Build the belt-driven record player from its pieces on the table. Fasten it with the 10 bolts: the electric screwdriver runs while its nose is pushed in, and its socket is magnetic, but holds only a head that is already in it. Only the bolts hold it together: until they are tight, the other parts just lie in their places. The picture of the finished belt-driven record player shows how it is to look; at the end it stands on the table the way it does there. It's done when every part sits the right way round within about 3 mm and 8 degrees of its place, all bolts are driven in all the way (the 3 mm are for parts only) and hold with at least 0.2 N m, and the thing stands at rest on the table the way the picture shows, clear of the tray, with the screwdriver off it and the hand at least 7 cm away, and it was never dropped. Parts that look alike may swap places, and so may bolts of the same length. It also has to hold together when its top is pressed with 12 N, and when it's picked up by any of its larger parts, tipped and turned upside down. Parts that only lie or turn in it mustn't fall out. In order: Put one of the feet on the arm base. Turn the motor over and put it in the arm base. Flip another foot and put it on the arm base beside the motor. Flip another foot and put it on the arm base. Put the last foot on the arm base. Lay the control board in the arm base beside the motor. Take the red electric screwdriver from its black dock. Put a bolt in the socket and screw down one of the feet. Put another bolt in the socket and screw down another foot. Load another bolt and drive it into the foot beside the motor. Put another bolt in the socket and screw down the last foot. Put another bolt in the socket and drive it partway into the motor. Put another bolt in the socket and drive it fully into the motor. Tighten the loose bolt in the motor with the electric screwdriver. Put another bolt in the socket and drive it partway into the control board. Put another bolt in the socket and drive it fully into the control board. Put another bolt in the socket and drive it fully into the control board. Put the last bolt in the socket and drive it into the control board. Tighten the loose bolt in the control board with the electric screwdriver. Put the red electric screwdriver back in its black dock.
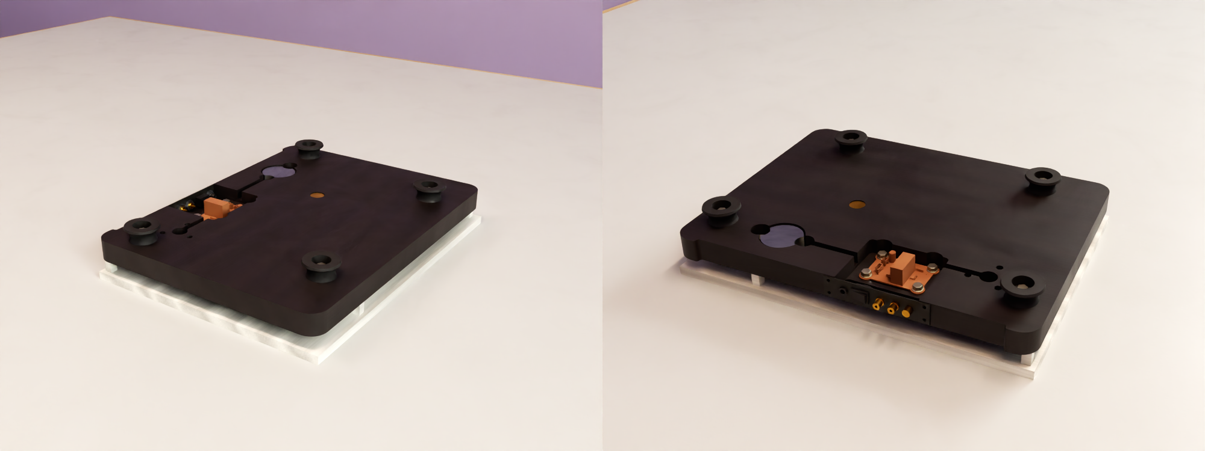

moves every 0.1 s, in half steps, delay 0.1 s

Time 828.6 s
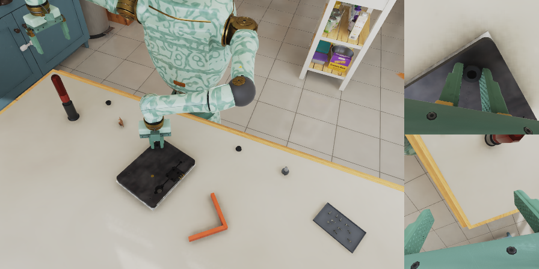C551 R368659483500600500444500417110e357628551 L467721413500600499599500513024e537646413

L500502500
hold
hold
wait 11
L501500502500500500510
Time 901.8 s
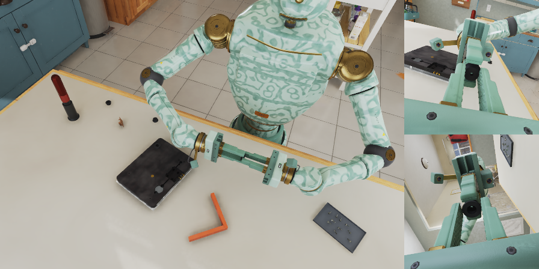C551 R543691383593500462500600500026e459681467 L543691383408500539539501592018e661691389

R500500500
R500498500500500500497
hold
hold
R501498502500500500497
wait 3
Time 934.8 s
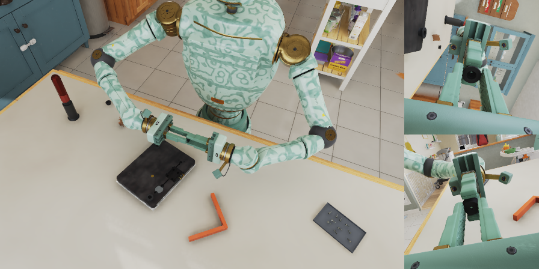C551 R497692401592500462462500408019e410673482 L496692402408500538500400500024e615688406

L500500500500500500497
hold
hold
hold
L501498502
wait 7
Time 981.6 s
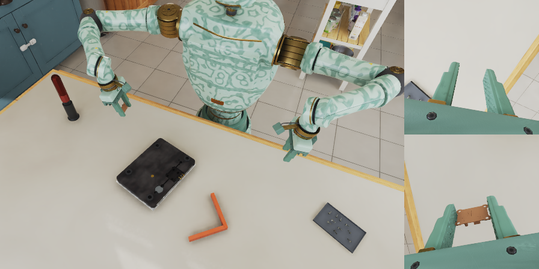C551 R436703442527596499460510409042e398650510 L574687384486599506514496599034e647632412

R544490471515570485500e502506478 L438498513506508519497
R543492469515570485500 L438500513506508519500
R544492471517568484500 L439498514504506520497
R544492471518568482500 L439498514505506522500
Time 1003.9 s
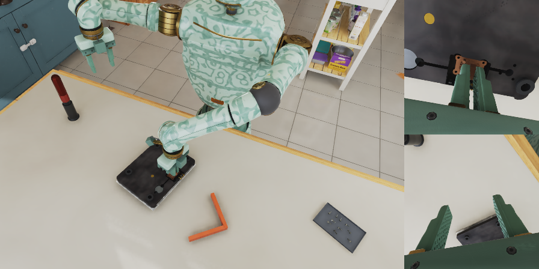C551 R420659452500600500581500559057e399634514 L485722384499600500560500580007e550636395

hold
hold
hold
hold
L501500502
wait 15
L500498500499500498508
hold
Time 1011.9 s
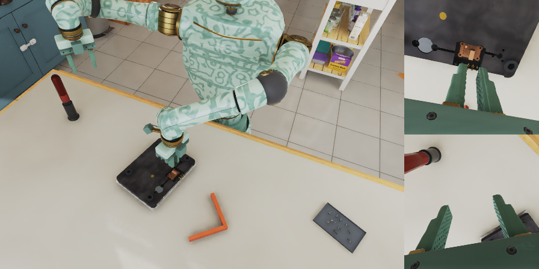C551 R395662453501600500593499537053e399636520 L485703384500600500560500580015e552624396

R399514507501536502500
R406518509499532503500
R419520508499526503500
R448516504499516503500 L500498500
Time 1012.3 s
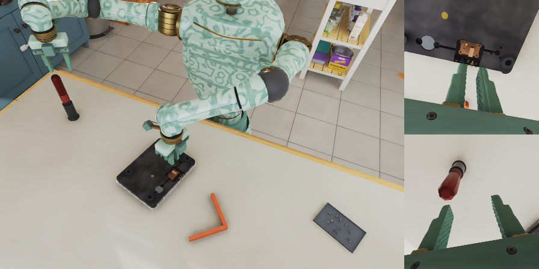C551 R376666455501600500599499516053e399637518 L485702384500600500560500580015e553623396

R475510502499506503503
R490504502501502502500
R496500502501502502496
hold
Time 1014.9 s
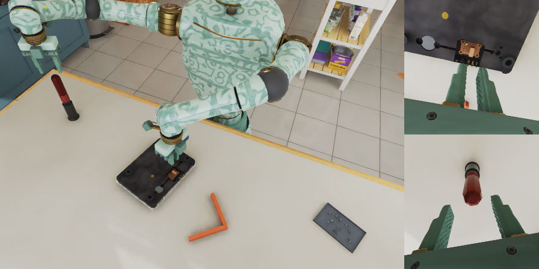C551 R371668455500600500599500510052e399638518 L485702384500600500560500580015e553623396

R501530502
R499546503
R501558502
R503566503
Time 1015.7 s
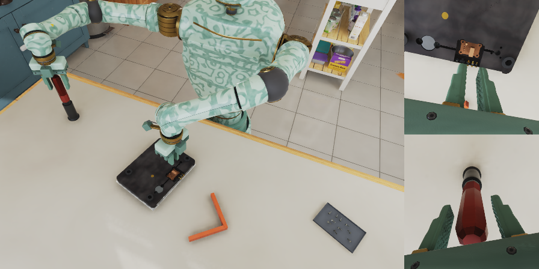C551 R371690456500600501600500510052e399643522 L485702384500600500560500580015e553623396

R501510502
hold
hold
R501498502498500501460
R501498502498500501460
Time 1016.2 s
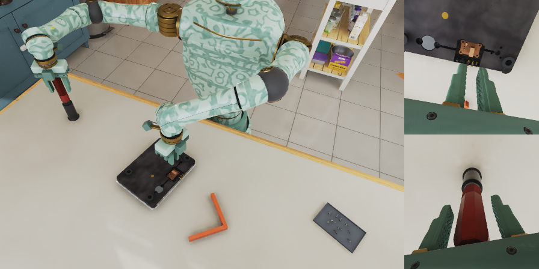C551 R371691456500600501600500510052e399644522 L485702384500600500560500580015e553623396

R503498501500500500460
R500498500500500500490
R500498500500500500490
R500498500500500500490
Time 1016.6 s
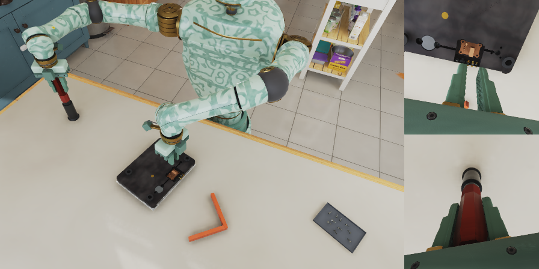C551 R371691456500600500600500510029e399644522 L485702384500600500560500580015e553623396

hold
hold
hold
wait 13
R501492502 L512498502
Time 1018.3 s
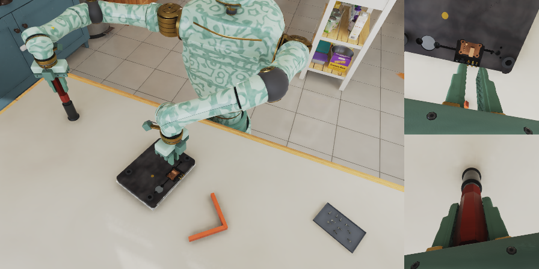C551 R371691456500600501600500510029e399644522 L485702384500600500560500580015e553623396

R501480502 L529496501
R503458501 L556492499500496500500
R503436503 L581490497500490500500
R503424503 L598486496500482500500
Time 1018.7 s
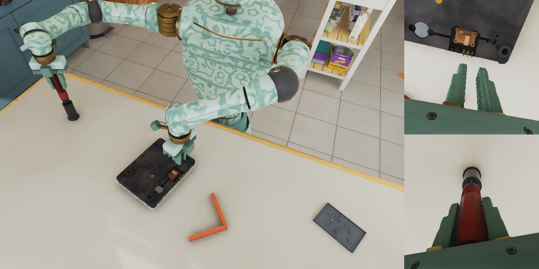C551 R371681456500600500600500510029e399642522 L498700384500600500556500583015e563619393

R503422503 L604484496500478500500
R504420500e498472486 L607484497500476500500
R509418496 L609482496502476499500
R529426486500494500500 L611482495502474499500
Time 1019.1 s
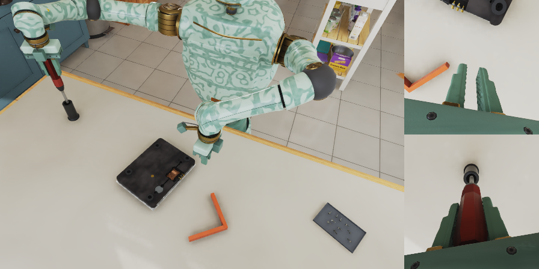C551 R372667456500600500600500510029e399637519 L518697383499600500542501591015e585613391

R553444476500484500500e502470484 L612486495501474497500
R574464469500474500500e502470490 L611486495501474497500
R591478469500466500500 L610484498499476498500e611510521
R598490466500460500500e501488482 L610488498501476497500e618538525
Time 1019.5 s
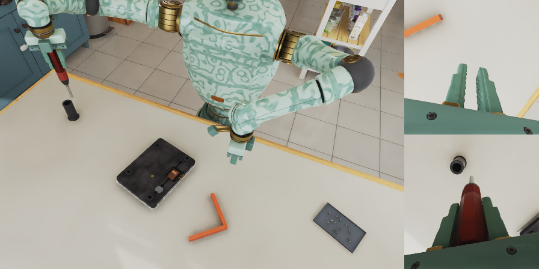C551 R389659449499600500595501531029e399632515 L545694382499600499522501597015e608611394

R600494459500458500500 L610488494502474499500e619550531
R601488461499460498500e502482469 L610482494502474499500e613544542
R603490466499458498500 L611480497499476498500e602544549
R599498463500458500500 L609486496501476497500e594554554
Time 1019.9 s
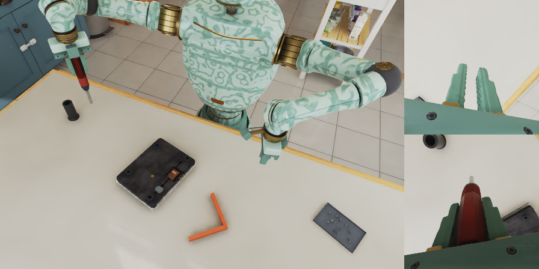C551 R411657441499600500581501559029e399629508 L568690381498600500504501600015e633622403

R600496459500458500500 L607486492501474497500
R601500461501458497500 L606488495501478497500e574554563
R599496463499458498500 L603482498501484497500
R600500465500458500500 L584486500501490497500
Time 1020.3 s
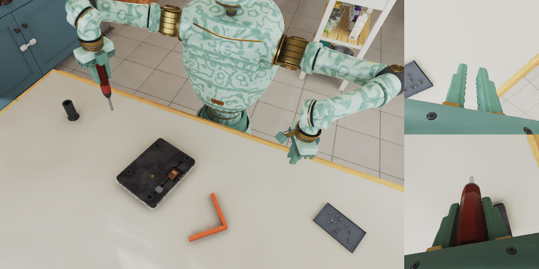C551 R432658432499600500559500581029e401627495 L590687379498600500490500599015e650634417

R604500463500458500500 L554490499
R603500462499458498500 L530496499
R601498461499458498500 L514498498
R598494464499464498500
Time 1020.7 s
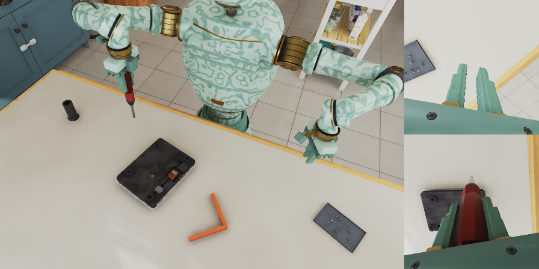C551 R454658424499600500532500595029e407625477 L595686379499600500489500599015e654638421

R593494468499472498500
R574496474499484498500
R547498483
R525498492499498498500
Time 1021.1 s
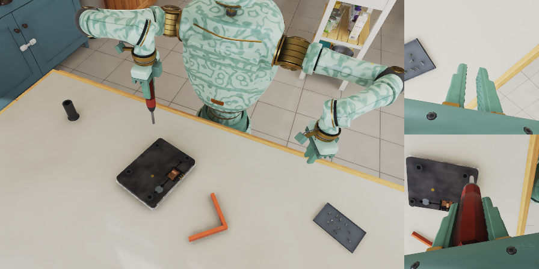C551 R467658419500600500522500597029e415624465 L595686379500600500489500599015e654638421

R513498499 L501498502
hold
R503498501
hold
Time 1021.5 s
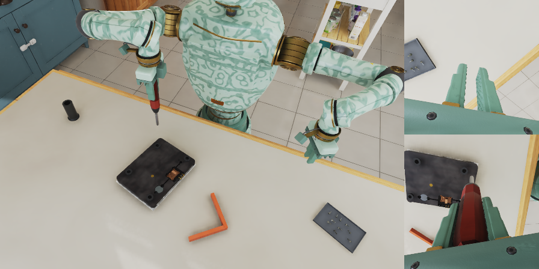C551 R468658418500600500522500598029e416624464 L596686379500600500489500599015e654638421

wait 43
B500502500
B500509500
B499521500
B499533500
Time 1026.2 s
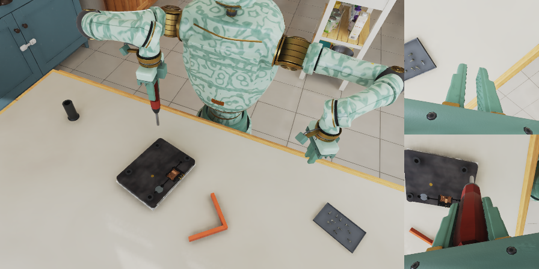C551 R472658417501600500522500598029e420624462 L599686378500600500489500599015e658638420

B499541500
B499546500
B499547500
B499545500
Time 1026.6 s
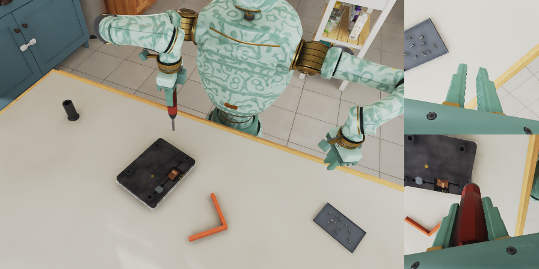C551 R490658410500600500522500598029e438624455 L617686370500600500489500599015e676638413

B499540500
B499531500
B500519500
hold
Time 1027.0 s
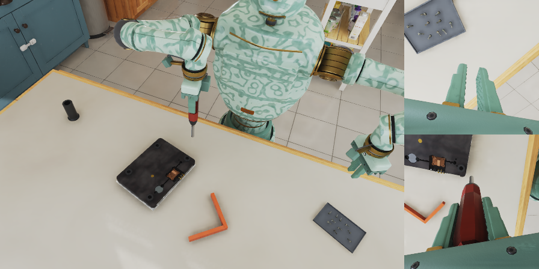C551 R503658405500600500522500598029e450624450 L630687365499600501489499599015e688638408

hold
hold
hold
hold
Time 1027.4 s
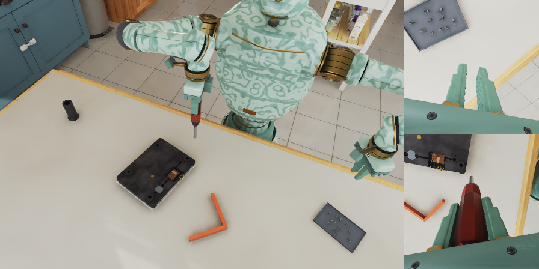C551 R503658405500600500522500598029e450624450 L630686365500600500489500599015e689638408

hold
hold
hold
hold
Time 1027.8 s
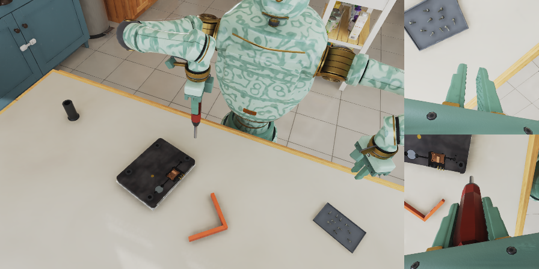C551 R503658405500600500522500598029e450624450 L630686365500600500489500599015e688638408

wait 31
L500504496500502500500
L498512486500506500500
L497528467500514500500
L498546447500528500500
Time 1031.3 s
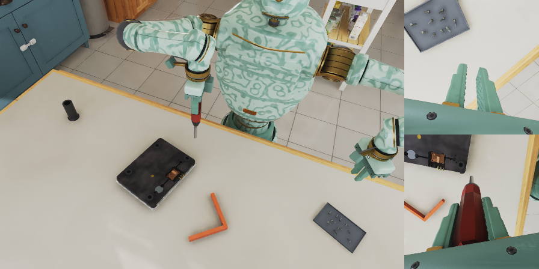C551 R503658405500600500522500598029e450624450 L630688363500600501492499600015e687636406

L498556434498540501500e474498463
L497560430498548501500
L497564430498550501496
L496568432498552501500
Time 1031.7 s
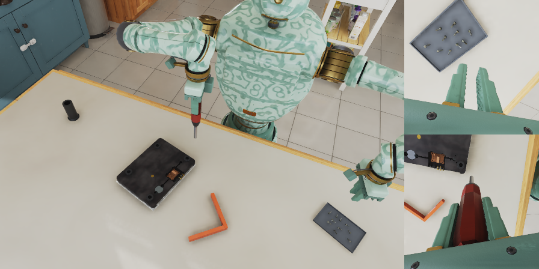C551 R503658405500600500522500598029e450624450 L629703347500600501527499596011e680635397

L498576442498548501500
L498578458496542502500
L500566474496530502500
L500542489498516501500
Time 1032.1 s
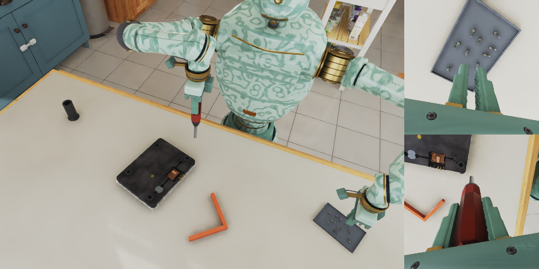C551 R503658405500600500522500598029e450624450 L628718337500600501553499585011e672638389

L498520496498508501503
L499508498
L500504500498500501496
L501500502500500500500
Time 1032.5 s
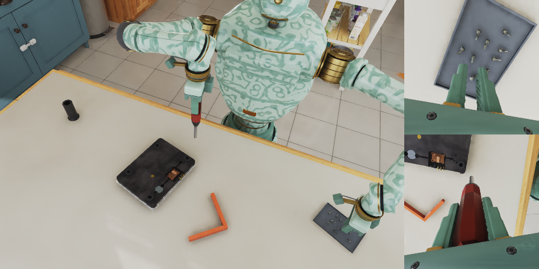C551 R503658405500600500522500598029e450624450 L628722336500600500558500582013e671640388

hold
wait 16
L499500503
L499504503
L501506502e503514501
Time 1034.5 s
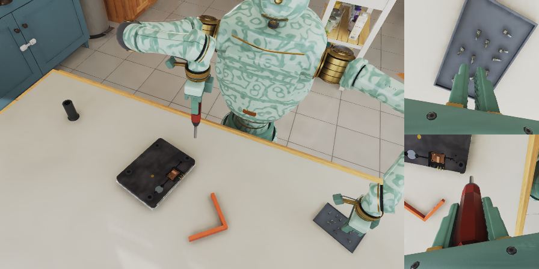C551 R503658405500600500522500598029e450624450 L628722336500600500558500582010e671640388

L501508502
L501510502
L498508501
L500508500
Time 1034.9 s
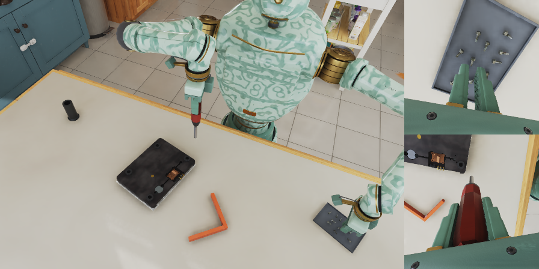C551 R503658405500600500522500598029e450624450 L628725337500600500558500582010e671642388

L501508502
L501508502
L500508500
L500508500
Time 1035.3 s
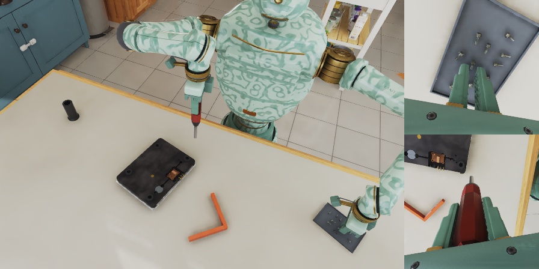C551 R503658405500600500522500598029e450624450 L628727336500600500558500582010e671643387

L501506502
L501504502
L501502502
L501502502
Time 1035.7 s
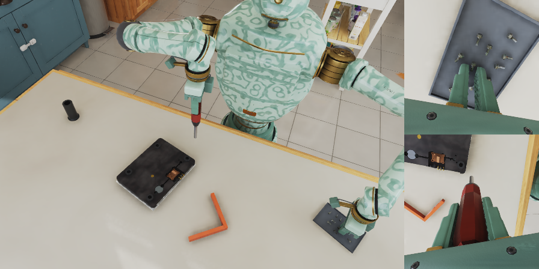C551 R503658405500600500522500598029e450624450 L628728336500600500558500582010e670643387

L500504500
hold
L501498502
hold
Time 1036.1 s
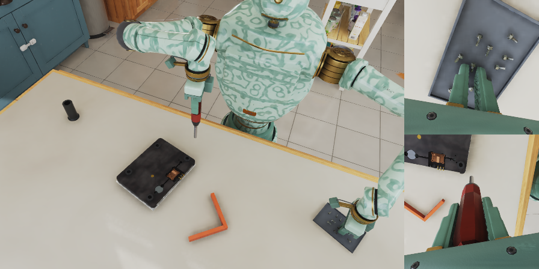C551 R503658405500600500522500598029e450624450 L628728337500600500558500582010e670643387

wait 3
L500500500
hold
L500498500500500500497
hold
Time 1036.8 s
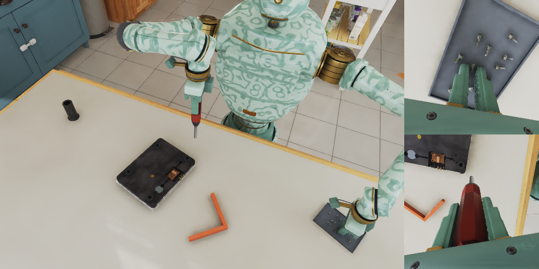C551 R503658405500600500522500598029e450624450 L628728336500600500558500582005e670643387

hold
L500500500500500500497
hold
hold
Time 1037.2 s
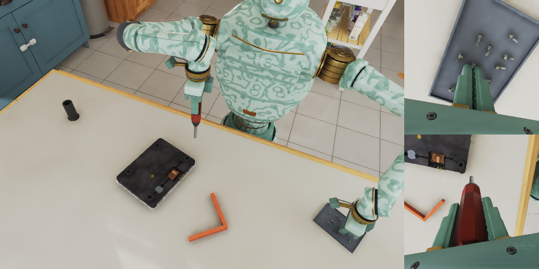C551 R503658405500600500522500598029e450624450 L628728336500600500558500582002e670643387

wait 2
L501500502498500501509
hold
L501500502500500500500
hold
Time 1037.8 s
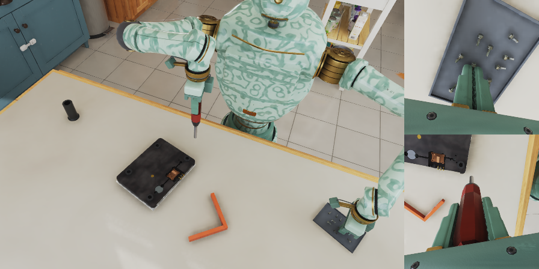C551 R503658405500600500522500598029e450624450 L628728336499600500558501582002e670643387

hold
L501500502500500500509
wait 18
R502496499 L500496500
R512494493 L500484500
R525492481 L498466501
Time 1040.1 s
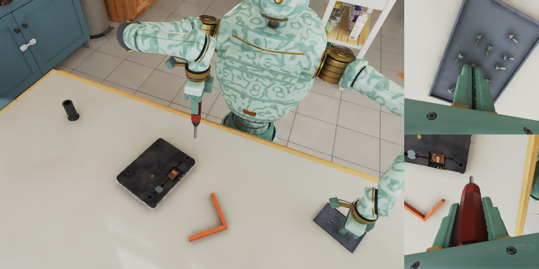C551 R504658404500600500522500598029e451624449 L628727336499600500558500582002e671643387

R540490466 L492442506505500507500
R555490456 L479426511510500513500
R562490451 L455430523515500522500
R558490452 L432444535521500530500
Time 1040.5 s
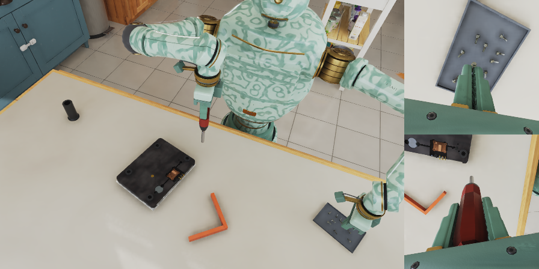C551 R514656395500600501522499598029e461622439 L623714339490599506558501582002e673639389

R541492463 L414462542525500533500
R523494477 L402476547525500533500
R509496490 L398484551523500534500
R503496497 L398488551523500536500e483512485
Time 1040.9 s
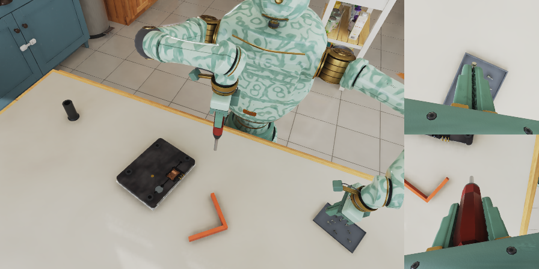C551 R520655389500600500522500598029e468620435 L603708348467592523558500582002e670641387

L398488551523500536500
L399488548523498536500
L400490550523498536500
L401492549523500536500
